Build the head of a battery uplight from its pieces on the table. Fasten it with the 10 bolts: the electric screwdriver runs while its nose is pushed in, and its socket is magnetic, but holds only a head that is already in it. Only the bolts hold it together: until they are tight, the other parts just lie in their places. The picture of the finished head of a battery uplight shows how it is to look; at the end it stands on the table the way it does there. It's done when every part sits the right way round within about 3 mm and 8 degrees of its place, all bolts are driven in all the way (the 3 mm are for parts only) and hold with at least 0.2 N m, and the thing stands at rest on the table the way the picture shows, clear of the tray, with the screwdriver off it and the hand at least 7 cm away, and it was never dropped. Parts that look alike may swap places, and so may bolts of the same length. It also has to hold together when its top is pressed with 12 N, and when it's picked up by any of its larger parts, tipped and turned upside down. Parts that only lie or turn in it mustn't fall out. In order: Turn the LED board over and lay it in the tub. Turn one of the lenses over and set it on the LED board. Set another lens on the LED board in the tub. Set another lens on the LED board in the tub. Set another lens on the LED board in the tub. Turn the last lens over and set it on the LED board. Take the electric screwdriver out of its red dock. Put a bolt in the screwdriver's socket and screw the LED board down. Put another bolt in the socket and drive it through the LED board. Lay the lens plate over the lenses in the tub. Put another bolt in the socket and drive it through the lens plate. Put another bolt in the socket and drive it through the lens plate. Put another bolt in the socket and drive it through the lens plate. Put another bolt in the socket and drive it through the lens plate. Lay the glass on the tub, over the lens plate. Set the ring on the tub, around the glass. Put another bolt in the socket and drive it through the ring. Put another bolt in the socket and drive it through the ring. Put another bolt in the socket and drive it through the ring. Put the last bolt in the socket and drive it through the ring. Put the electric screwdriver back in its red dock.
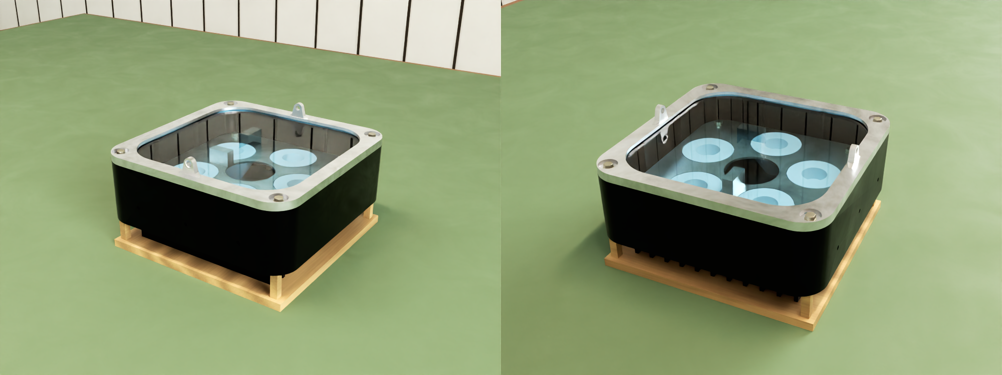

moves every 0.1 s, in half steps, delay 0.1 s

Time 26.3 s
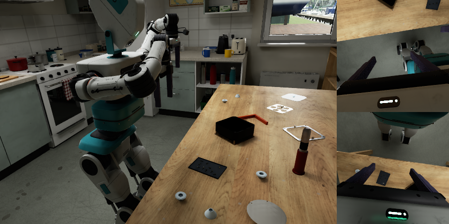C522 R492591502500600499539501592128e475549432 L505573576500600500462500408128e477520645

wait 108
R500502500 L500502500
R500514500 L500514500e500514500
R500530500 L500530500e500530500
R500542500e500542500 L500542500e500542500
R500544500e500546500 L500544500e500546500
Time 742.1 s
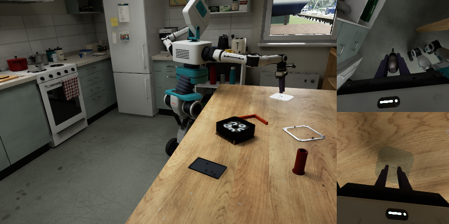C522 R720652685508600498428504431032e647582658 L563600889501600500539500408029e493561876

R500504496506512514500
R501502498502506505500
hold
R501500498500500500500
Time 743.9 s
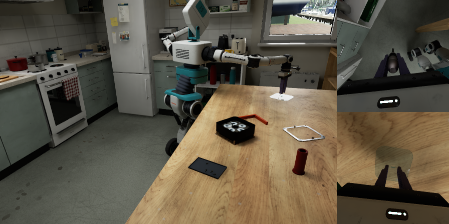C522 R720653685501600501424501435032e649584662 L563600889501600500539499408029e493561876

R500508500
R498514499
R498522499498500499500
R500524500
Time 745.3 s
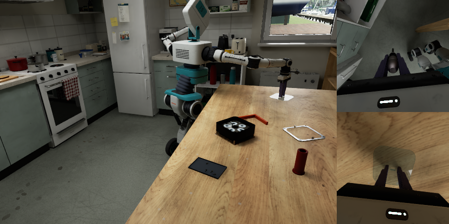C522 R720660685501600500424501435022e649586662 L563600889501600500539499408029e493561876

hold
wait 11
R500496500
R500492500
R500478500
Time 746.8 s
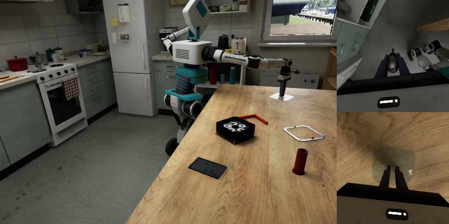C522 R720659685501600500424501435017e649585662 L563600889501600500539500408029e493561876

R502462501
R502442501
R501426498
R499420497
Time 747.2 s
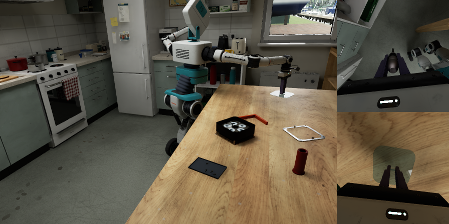C522 R720649685501600500424501435017e649583662 L563600889501600500539500408029e493561876

R500422500
R500434500
R499454502e504484505
R499474502
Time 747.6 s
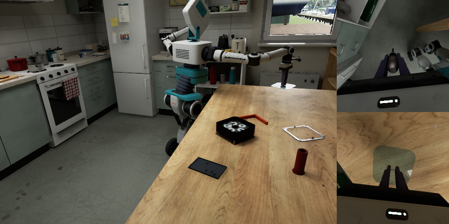C522 R720634685501600500424501436017e650579662 L563600889501600500539500408029e493560876

hold
hold
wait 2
R498498499
R501498503 L497498501 B500500505
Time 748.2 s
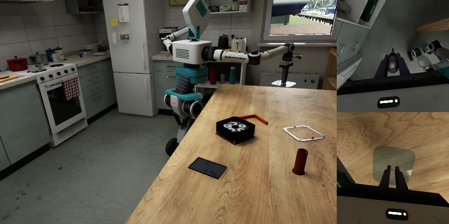C522 R720632685501600500424501435017e650579663 L563600889501600500539499408029e493560876

R506498519500496500500 L484498500500496500500 B500500518
R515498549500492500500 L461500504500492500500 B500500535
R519498574500488500500 L443500508500490500500 B500500550
R517498582498488499500 L438500505498488499500 B500500560
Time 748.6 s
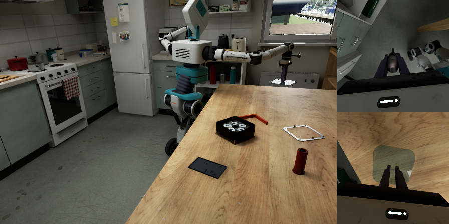C522 R726632705500600501431501427017e661580681 L547600891500600500549500413029e475562869

R512498570498490499500 L446498498498490499500 B500500565
R505498546501492498500 L463498496500492500500 B500500564
B500500558
R502500488501502498500 L509498500499502502500 B500500548
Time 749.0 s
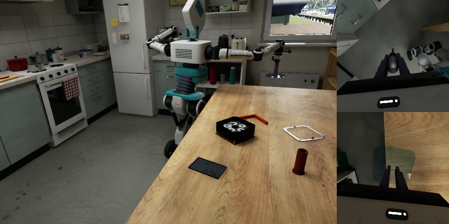C522 R730632755501600501453501412017e673580714 L509601888501600500570499429029e447565850

R504500459500508500500 L530498507499506502500 B500500534
R507500433500510500500 L548498512500510500500 B500500516
R506500417502512501500 L561496513502512501500
R504498420502512501500 L560496512502512501500
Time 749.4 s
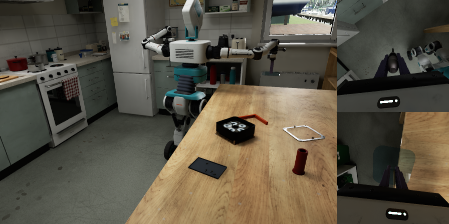C522 R730632761501600500456501410017e674580712 L504600887501600499572499431029e448562849

R503498447500508500500 L539498507502508501500
R501498478 L515500506501504498500
R499498493 L504500502
L502498501
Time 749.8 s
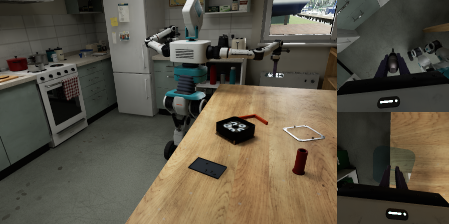C522 R730632751501600501451501413017e673579706 L512600888501600500568500427029e451561852

R499500497
L503498499
hold
L500498500
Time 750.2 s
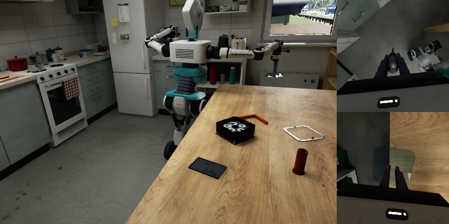C522 R730632751501600500451501413017e672579706 L513600888501600500568500427029e452561852

hold
B497500500
B492500500
B485500500
B479500500
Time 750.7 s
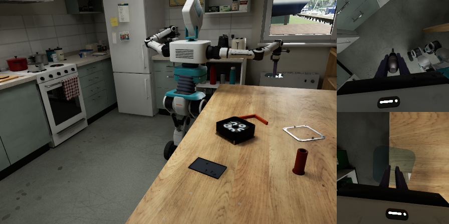C522 R729632749501600500451501413017e671579703 L511600887501600500568500427029e450561849

B473500500
B467500500
B461500500
B456500500
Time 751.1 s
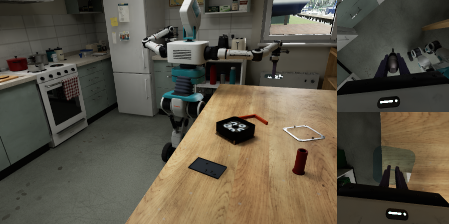C522 R722632738501600500451501413017e663579691 L505600876501600500568500427029e442561837

B452500500
B448500500
B443500500
B439500501
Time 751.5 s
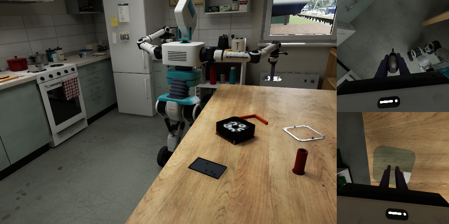C522 R711632720501600500451501413017e651579672 L493600857501600500568500427029e430561818

B436500501
B434500500
B431500500
B429500500
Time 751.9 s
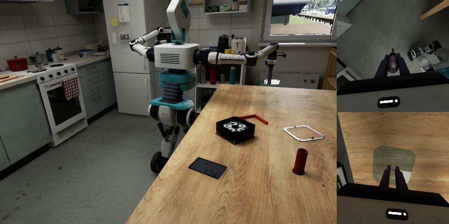C522 R696632695501600500451501413017e636579647 L477600833501600500568500427029e415561793

B429500500
B428500500
B428500500
B429500500
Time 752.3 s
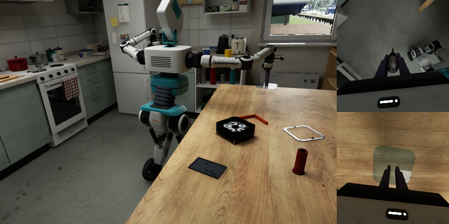C522 R679632668501600500451501413017e619579620 L461600806501600500568500427029e398561766

B430500500
B431500501
B433500501
B436500500
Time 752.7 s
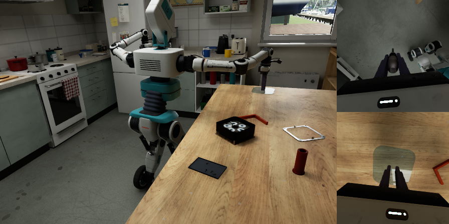C522 R662632642501600501451501413017e603579594 L444600779501600500568500427029e381561740

B440500500
B444500500
B447500500
B452500500
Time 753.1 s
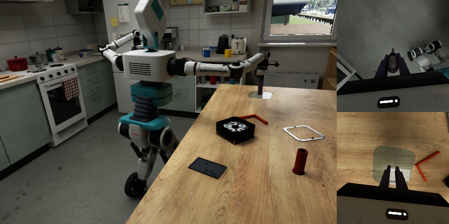C522 R648632620501600501451501413017e589579572 L430600757501600500568500427029e368561718

B457500500
B462500500
B467500500
B473500500
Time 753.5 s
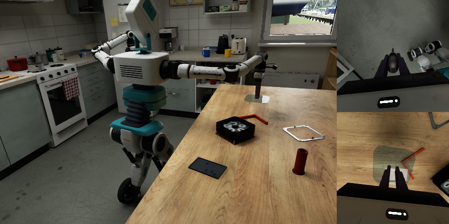C522 R639632604501600501451501413017e580579558 L420600741501600500568500427029e359561703

B480500500
B486500500
B492500500
B497500498
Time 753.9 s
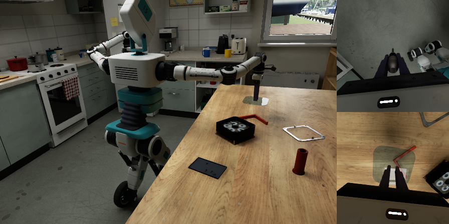C522 R634632597501600501451501413017e577579552 L416600734501600500568500427029e355561697

R500500487500502500500 L510500503500502500500 B500500487
R501500460500506500500 L531500505500506500500 B501500471
R500500428500510500500 L552498505499510502500 B500500455
R495500416502512501500 L562496504500512500500 B499500443
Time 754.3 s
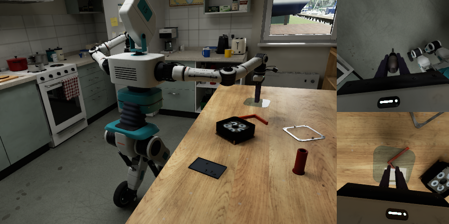C522 R634632580502600500444501417017e571578535 L429601736501600500561499421029e369560707

R491498425502512501500 L558496502501512498500 B499500436
R489498444500510500500 L542498498503508499500 B500500435
R493498471 L522500498502504501500 B500500438
R498498499 L502500501500500500500 B500500446
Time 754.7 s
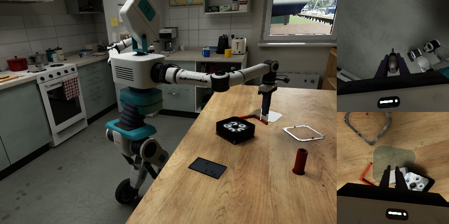C522 R624632529502600500423502436017e551575504 L468600734500600500538500408029e401558720

R507498524499496502500 L479498505498496499500 B500500458
R519498549499492502500 L459498509501492498500 B500500474
R528498570498488499500 L445498514501490498500 B500500490
R529498577498486499500 L440500515498488499500
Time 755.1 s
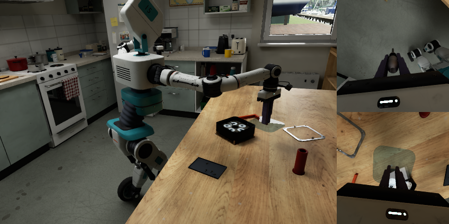C522 R619632517501600500419501441017e548577501 L478600732501600500531500405029e405560723

R524498565500490500500 L449500511498490499500
R514500537500494500500 L470498504499494502500
R506500514 L488496501
R503500504
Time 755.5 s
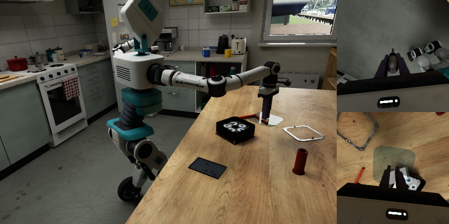C522 R623632528501600500423500436017e553579507 L468600734501600499538499407029e399561722

L497498501
R501498503
L498498499501498498500
hold
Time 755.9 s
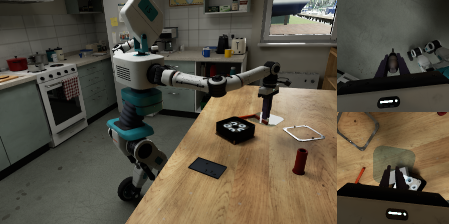C522 R624632529501600500423501436017e554579508 L468600734501600499538499407029e399562722

L500498500500500500500
hold
hold
hold
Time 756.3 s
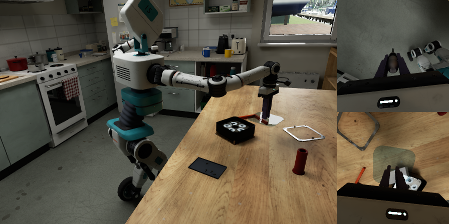C522 R624632529501600500423501436017e554579508 L468600734501600500538499408029e399562722

hold
R497498501
R487498502500502500500
R473498504500504500500
R452494508500506500500
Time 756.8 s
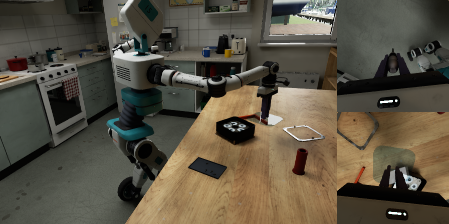C522 R621632530501600500422501437017e552579505 L468600734501600500538499408029e399562722

R432492513502510501500
R414492520502514501500
R404494523502514501500
R402498522503514504500
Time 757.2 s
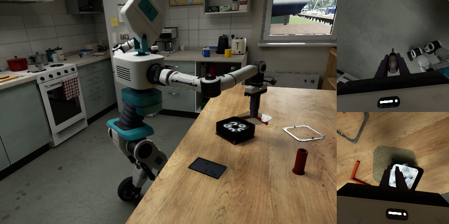C522 R603630534503600499417502444017e541574493 L468600734501600500538499408029e399562722

R409502517503514504500
R431512515501510503500
R452524513501506503500
R474530506
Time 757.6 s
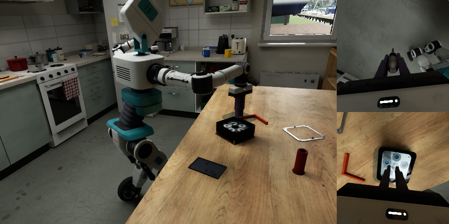C522 R588633537501600500413501451017e533569487 L468600734501600500538499408029e399562722

R491530500502502501500
R498522499
R498514499
hold
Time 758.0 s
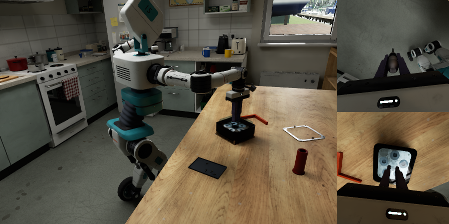C522 R586639537501600501413501451017e532568487 L468600734501600500538499408029e399562722

R501500498
hold
hold
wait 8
R498502499
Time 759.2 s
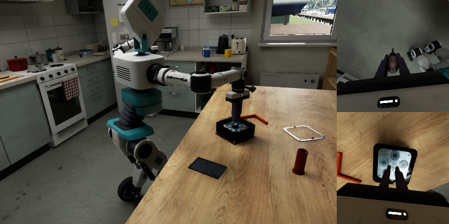C522 R586639537501600501413501451017e532568487 L468600734501600500538499408029e399562722

R498506499
R498508499
R498510499
R498508499
